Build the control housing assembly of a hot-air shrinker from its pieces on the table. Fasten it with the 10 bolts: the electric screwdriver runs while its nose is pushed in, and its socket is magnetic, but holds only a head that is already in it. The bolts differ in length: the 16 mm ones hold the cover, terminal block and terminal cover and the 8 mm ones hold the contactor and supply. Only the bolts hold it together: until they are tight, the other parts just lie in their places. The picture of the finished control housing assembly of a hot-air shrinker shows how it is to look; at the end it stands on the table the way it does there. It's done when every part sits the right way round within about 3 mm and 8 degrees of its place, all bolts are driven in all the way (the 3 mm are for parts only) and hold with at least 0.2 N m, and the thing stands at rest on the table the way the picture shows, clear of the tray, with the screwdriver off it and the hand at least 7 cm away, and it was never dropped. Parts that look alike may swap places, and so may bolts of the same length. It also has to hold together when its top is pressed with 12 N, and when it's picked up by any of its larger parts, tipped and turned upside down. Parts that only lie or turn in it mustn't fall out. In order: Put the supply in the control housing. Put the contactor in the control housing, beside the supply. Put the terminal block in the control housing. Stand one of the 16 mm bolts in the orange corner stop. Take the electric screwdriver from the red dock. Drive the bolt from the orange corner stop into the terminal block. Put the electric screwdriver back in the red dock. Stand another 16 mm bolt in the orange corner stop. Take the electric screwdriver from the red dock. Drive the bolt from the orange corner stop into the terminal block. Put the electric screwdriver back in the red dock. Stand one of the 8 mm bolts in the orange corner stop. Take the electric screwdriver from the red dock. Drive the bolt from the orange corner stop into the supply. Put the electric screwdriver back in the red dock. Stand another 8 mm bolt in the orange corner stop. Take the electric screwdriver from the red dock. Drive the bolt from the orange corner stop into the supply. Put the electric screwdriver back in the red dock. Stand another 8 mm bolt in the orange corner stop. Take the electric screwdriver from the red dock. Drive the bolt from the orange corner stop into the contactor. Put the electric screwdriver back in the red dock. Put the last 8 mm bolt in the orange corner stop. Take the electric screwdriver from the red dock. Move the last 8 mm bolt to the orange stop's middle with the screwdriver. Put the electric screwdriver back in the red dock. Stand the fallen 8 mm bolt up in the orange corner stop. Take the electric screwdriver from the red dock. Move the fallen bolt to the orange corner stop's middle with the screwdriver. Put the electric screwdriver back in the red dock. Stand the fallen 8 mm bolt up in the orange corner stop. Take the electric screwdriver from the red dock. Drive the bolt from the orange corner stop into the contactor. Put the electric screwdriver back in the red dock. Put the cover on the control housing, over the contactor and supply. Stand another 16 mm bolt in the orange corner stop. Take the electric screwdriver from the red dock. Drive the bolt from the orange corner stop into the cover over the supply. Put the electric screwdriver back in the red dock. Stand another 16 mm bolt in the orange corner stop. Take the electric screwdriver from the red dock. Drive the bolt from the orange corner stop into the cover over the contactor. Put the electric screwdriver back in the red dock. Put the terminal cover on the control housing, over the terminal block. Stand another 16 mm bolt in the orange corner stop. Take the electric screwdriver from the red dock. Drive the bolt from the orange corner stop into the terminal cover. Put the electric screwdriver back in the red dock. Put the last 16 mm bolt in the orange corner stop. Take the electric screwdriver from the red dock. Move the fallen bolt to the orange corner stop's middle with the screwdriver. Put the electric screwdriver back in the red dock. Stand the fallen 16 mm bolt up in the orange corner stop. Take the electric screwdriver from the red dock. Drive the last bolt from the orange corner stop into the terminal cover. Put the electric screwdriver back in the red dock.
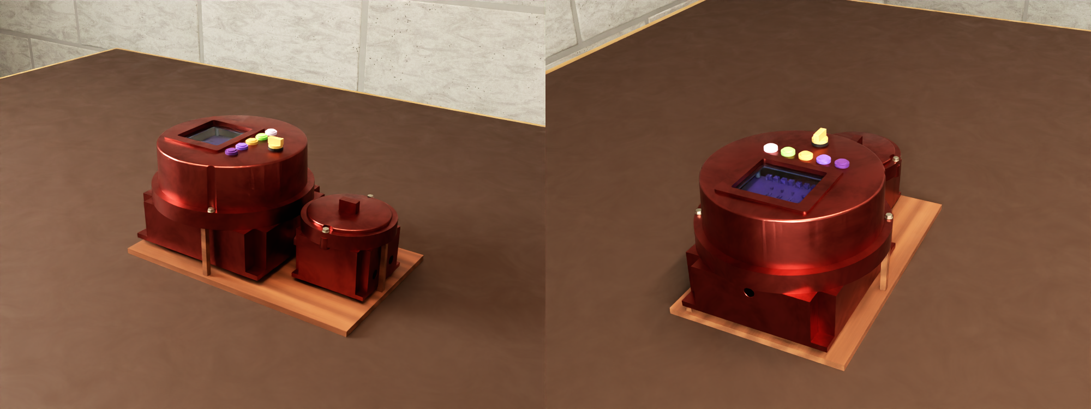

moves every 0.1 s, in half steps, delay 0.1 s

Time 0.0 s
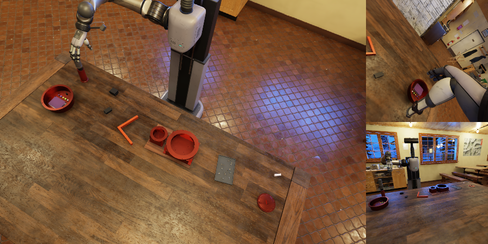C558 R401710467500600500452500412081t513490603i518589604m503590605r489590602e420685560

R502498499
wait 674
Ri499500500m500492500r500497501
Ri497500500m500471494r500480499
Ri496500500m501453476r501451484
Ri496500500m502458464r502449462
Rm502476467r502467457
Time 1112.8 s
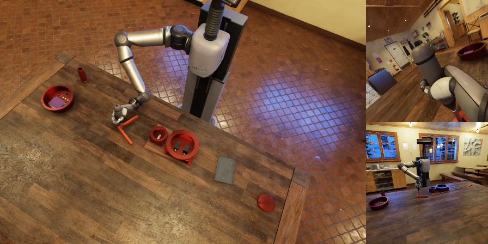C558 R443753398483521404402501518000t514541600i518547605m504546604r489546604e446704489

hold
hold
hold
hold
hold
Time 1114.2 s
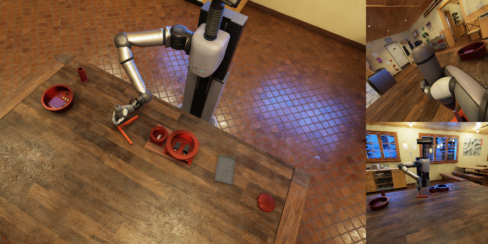C558 R444754398483521404402501518000t514541600i518547605m504546604r489546604e446704488

R507498493
R507498496
R508496495
R508496495
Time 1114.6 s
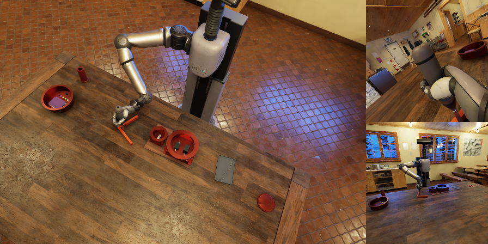C558 R445754396483521404402501518000t514541600i518547605m504546604r489546604e447704486

R510496494
R508496495
R507496496
hold
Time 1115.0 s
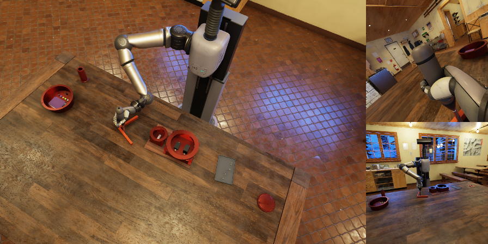C558 R446754395483521404402501518000t514541600i518547605m504546604r489546604e447705484

hold
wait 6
R503488501
R502476499
R500466500
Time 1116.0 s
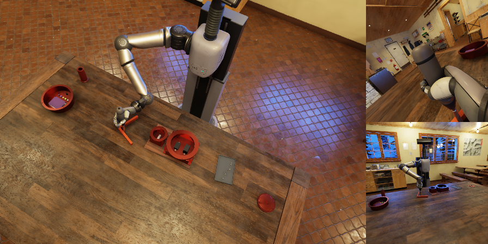C558 R447754395483521404402501518000t514541600i518547605m504546604r489546604e447704484

R497462499
R497460499
R497462499
R499470498
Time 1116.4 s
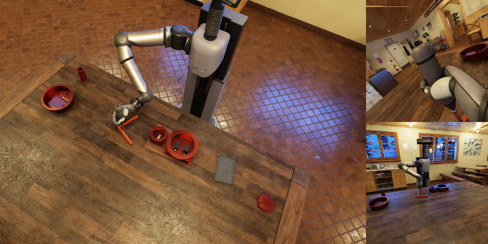C558 R446748395483521404402501518000t514541600i518547605m504546604r489546604e446702486

hold
hold
R503496501
hold
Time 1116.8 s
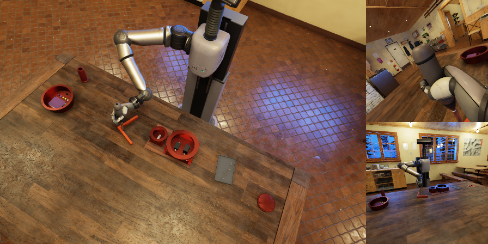C558 R445745394483521404402501518000t514541600i518547605m504546604r489546604e446700488

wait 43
R504500502
R505508504
R506518506
R507524507
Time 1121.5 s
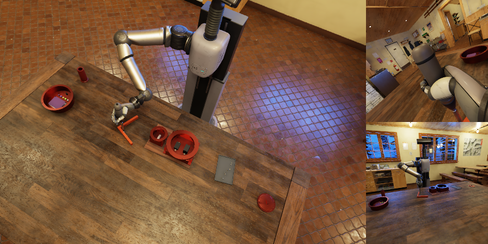C558 R445746395483521404402501518000t514541600i518547605m504546604r489546604e446700487

R507528507
R504528507502502499500
R503524505
R504514502
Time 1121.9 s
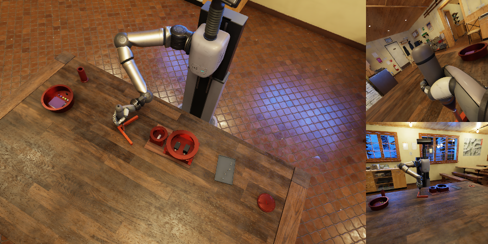C558 R446751396482521404402501518000t514541600i518547605m504546604r489546604e446703486

hold
R503498501
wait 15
R503498501
R500502500
R500504500
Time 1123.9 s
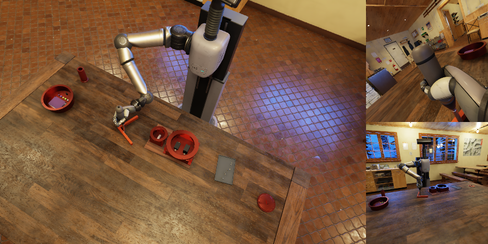C558 R446753396482521404402501519000t514541600i518547605m504546604r489546604e447703485

R500502500
hold
R503498501500500500500
hold
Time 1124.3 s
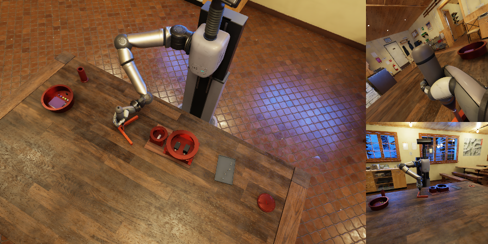C558 R446753396482521404402501519000t514541600i518547605m504546604r489546604e447704485

hold
R503496501
hold
hold
R504496502
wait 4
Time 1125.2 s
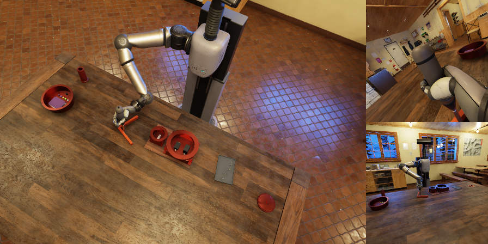C558 R446753396482520404402501519000t514541600i518547605m504546604r489546604e447704485

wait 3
R503498501
R503500501
hold
R503502501
R503502501
R503502501e500508504
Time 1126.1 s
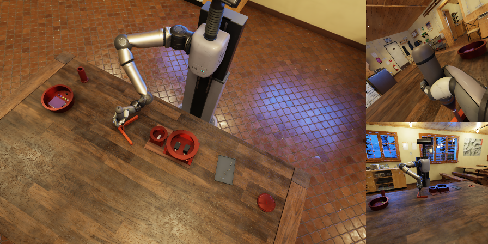C558 R446754396482520404402501519000t514541600i518547605m504546604r489546604e447704485

R503496501e500500500
R501496502
hold
hold
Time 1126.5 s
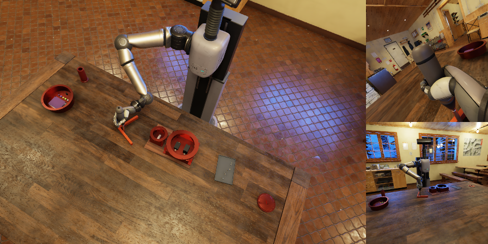C558 R446754396482521404402501519000t514541600i518547605m504546604r489546604e447704484

hold
hold
hold
hold
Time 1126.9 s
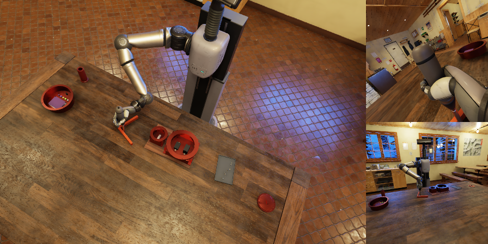C558 R446754396482521404402501519000t514541600i518547605m504546604r489546604e447704485

R503498501
R503500501
R503502501
R501504502
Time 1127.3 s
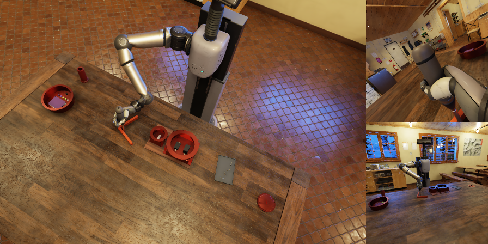C558 R446754396482520404402501519000t514541600i518547605m504546604r489546604e447704484

R503496501
hold
R502496499
hold
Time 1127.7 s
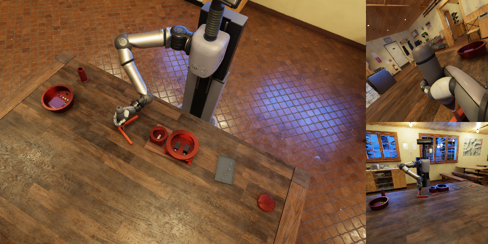C558 R446754396482521404402501519000t514541600i518547605m504546604r489546604e447704485

hold
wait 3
R503498501
R503500501
R503502501
